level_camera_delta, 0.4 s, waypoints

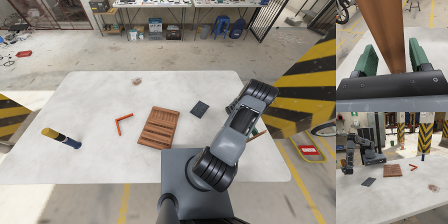R 494 634 247, 34 12 -93, -94 0 -34, 59. Base. Camera 734, 0 83 55, 100 0 0

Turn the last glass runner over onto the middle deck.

R500500499500500500477 B500500500
